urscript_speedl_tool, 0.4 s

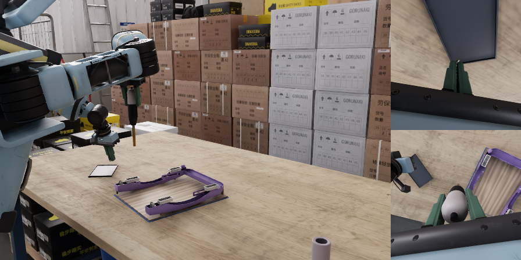R -237 197 1380, 7 98 20, 94 0 -33, 35. L -376 468 1576, 16 96 24, -88 2 48, 2. Base. Camera 514, 0 22 98, 100 2 0

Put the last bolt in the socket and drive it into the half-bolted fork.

speedl(in_tool([0.000, 0.000, 0.000, 0.00, 0.00, 0.00]), a=5) # right
rq_move(255) # right
speedl(in_tool([0.003, -0.017, -0.013, 0.21, -0.27, 1.15]), a=5) # left
rq_move(254) # left
set_base([0.000, 0.000, 0.000])
